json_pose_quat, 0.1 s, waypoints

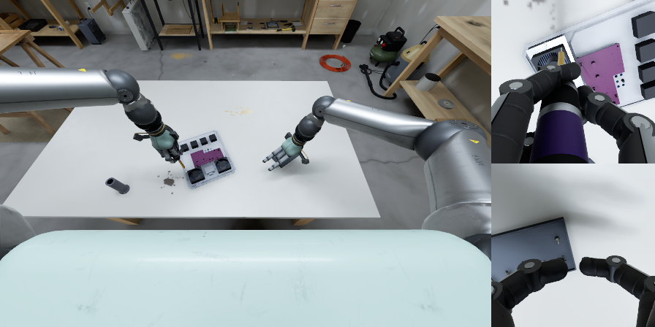R 530 -181 79, 1 21 -98, -49 85 17, 9, tips 0 -14 129, 23 98 133, 0 13 130, -23 100 131. L 496 285 187, 7 -4 -100, 100 -1 7, 24, tips 0 10 144, 23 -3 147, 0 -32 146, -23 9 140. Base. Head 0 60. Camera 122 0 748, 50 0 -87, 0 -100 0
{"right": {"position": [0.530, -0.181, 0.079], "rotation": [0.032, -0.253, 0.962, 0.099], "gripper": 0.009, "thumb": [0.000, -0.014, 0.129], "index": [0.023, 0.098, 0.133], "middle": [0.000, 0.013, 0.130], "ring": [-0.023, 0.100, 0.131]}, "left": {"position": [0.496, 0.285, 0.187], "rotation": [0.037, 0.710, 0.703, 0.010], "gripper": 0.024, "thumb": [0.000, 0.010, 0.144], "index": [0.023, -0.003, 0.147], "middle": [0.000, -0.032, 0.146], "ring": [-0.023, 0.009, 0.140]}, "base": [0.000, 0.000, 0.000], "head": [-0.002, 1.049]}

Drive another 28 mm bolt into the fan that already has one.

{"right": {"position": [0.540, -0.183, 0.076], "rotation": [0.045, -0.404, 0.910, 0.077], "gripper": 0.010, "index": [0.023, 0.103, 0.129], "middle": [0.000, 0.013, 0.131], "ring": [-0.023, 0.104, 0.128]}, "left": {"position": [0.496, 0.285, 0.188], "gripper": 0.010, "thumb": [0.000, -0.008, 0.135], "index": [0.023, -0.002, 0.147], "middle": [0.000, -0.002, 0.137], "ring": [-0.023, 0.010, 0.139]}, "base": [0.000, -0.001, -0.001], "head": [-0.001, 1.046]}
